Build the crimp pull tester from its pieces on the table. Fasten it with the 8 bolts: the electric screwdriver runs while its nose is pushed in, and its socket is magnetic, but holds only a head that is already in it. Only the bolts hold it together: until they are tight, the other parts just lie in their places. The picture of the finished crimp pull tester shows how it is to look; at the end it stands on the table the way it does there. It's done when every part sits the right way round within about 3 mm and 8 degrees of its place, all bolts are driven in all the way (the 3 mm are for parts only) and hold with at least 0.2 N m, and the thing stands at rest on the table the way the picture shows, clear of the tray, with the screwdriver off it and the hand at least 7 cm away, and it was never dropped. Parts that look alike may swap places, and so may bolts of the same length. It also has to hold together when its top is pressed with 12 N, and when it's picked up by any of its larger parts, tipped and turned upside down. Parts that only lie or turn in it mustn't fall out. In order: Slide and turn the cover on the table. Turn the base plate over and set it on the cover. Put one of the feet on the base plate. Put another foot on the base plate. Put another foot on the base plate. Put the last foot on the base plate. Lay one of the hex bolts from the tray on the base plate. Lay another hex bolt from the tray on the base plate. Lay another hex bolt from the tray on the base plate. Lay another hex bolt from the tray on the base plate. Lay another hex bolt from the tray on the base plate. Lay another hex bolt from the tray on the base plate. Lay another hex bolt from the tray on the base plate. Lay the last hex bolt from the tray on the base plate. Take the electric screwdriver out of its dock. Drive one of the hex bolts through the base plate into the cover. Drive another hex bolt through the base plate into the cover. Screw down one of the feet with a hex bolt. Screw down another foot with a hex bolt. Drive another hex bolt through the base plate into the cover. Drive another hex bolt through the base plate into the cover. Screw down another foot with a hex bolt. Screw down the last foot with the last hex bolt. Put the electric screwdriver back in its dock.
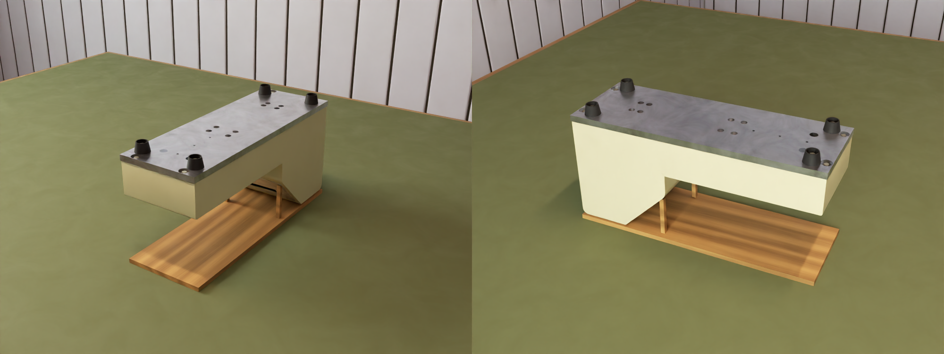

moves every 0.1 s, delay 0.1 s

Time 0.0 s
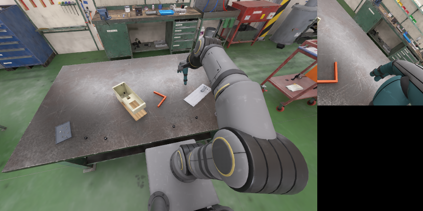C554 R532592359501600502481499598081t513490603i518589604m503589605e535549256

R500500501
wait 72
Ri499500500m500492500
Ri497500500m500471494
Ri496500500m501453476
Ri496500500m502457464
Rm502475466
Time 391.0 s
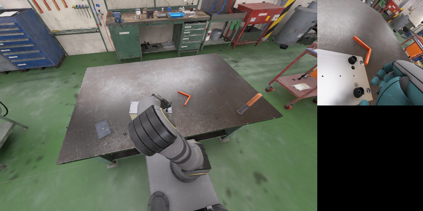C554 R511651353501600500573500569019t514518590i514561592m505536562e497555273

R459475494500482509500e539480489
R451482488501482510500
R446494481503483510500
R447507473504485508500
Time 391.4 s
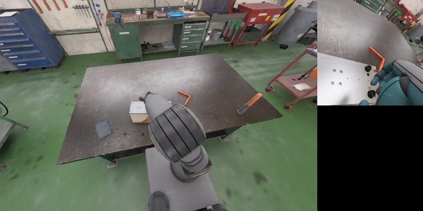C554 R498644350491600500558506581019t514518590i514561592m505536562e508549270

R452518467505489505500
R461527464504493502500
R469534463503496499500
R477539462501498496500
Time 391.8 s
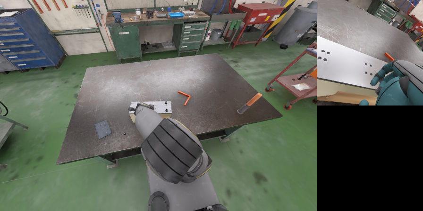C554 R482650340486599504547504588019t514518590i514561592m505536562e505550263

R483543462500499494500
R488547462499500493500
R491552463498500493500
R494553466497501493500
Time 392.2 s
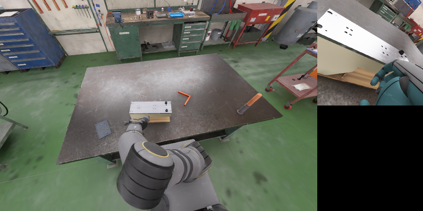C554 R476666326494600504546499589019t514518590i514561592m505536562e491561253

R497551470497501493500
R499542477497501494500
R501532483497500495500
R501518491
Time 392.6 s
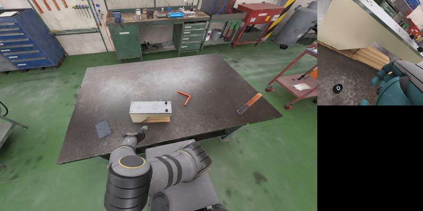C554 R475681317501600502547498588019t514518590i514561592m505536562e483571250

hold
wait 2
R500500501
hold
hold
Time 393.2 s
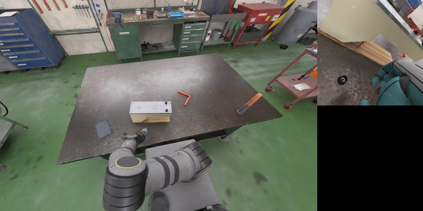C554 R475683316502600500547499588019t514518590i514561592m505536562e482573250

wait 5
R498505506
R493512515
R488521522
R485526526
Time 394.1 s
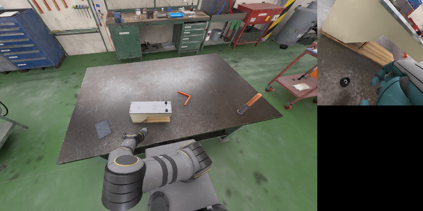C554 R473686320502600500547499588019t514518590i514561592m505536562e478576253

R487528521
R492526513
R497519506
R500511502
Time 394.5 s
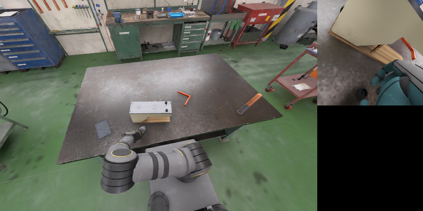C554 R470694324503600500547499588019t514518590i514561592m505536562e474583257

hold
hold
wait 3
R500501501
R500502500
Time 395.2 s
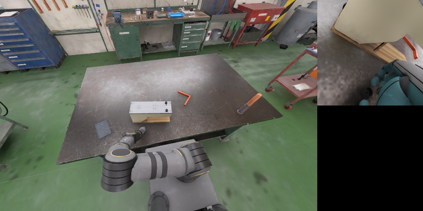C554 R470696325502600500547499588019t514518590i514561592m505536562e473585258

R500503500
R501503500
hold
R501502501
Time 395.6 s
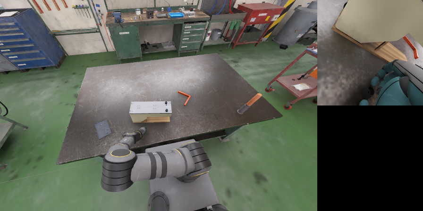C554 R470697325502600500547499588019t514518590i514561592m505536562e472586258

R501502501
R500503501
R501500501
R500499500
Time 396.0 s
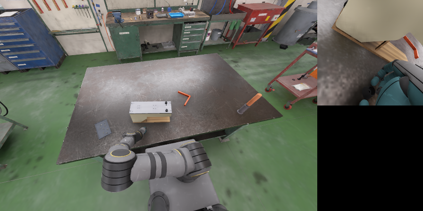C554 R470698325502600500547499588018t514518590i514561591m505536562e472587258

Ri500501501
hold
R501500501
hold
Rt500501500i500499500
Ri500499500
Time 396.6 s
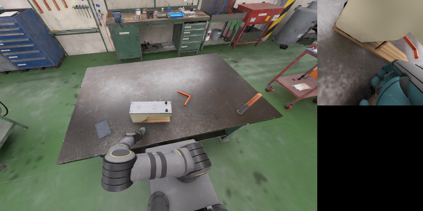C554 R470697325502600500547499588018t514518590i514561591m505536562e472586258

R500499501t500504499i500496499m500500498
Rm500500497
hold
Rt500502500i500498500m500500497
Rm500500497
Rt500502500
